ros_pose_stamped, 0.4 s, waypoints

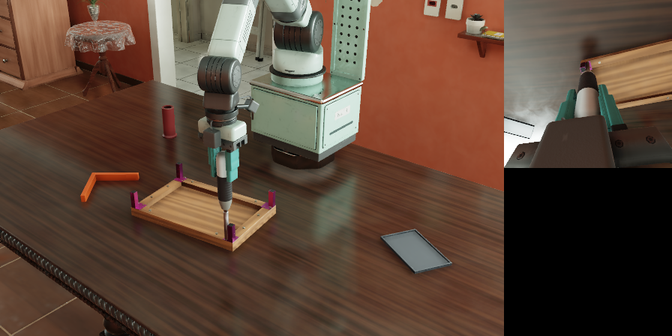R 513 160 199, -1 1 -100, 10 -99 -1, 32. Camera 1365 983 815, -67 -58 -46, -65 76 0
pose: {position: {x: 0.5126, y: 0.1602, z: 0.1993}, orientation: {x: -0.999, y: -0.052, z: 0.006, w: 0.005}}
gripper: {position: 0.0325}

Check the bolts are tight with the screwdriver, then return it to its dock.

pose: {position: {x: 0.5119, y: 0.1594, z: 0.1949}, orientation: {x: -0.999, y: -0.051, z: 0.003, w: 0.003}}
gripper: {position: 0.0000}
